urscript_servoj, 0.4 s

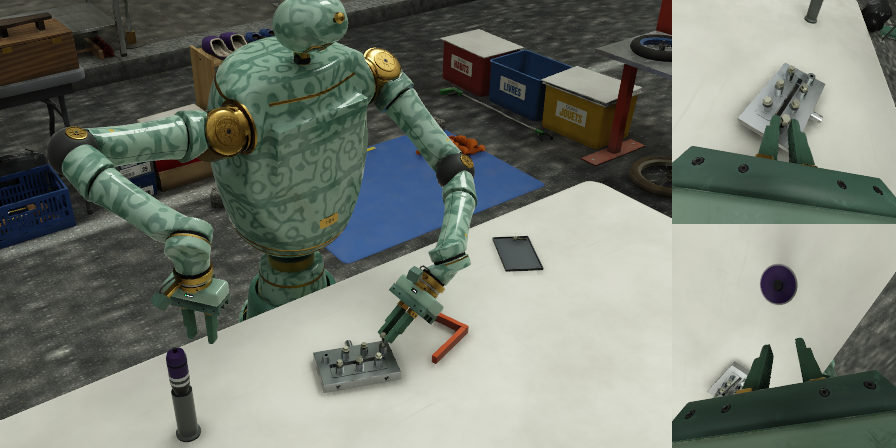R joints 36 106 -44 119 119 -83 -74, 328 -489 194, 0 0 -100, -90 -44 0, 32. L joints 62 7 -76 67 112 -58 134, 471 -130 65, -14 -76 -64, -98 17 0, 13. Torso joints 312. Base. Camera 1303 -1056 1132, -62 58 -54, 69 72 -1
servoj([0.6258, 1.8420, -0.7691, 2.0687, 2.0753, -1.4427, -1.2924]) # right
rq_move(181) # right
servoj([1.0766, 0.1299, -1.3345, 1.1688, 1.9622, -1.0185, 2.3455]) # left
rq_move(224) # left
set_torso([0.312])
set_base([0.000, 0.000, 0.0000])

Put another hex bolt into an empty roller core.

servoj([1.0617, 0.1214, -1.3300, 1.1435, 1.9631, -1.0163, 2.3179]) # left
rq_move(254) # left
set_base([0.000, 0.000, -0.0001])
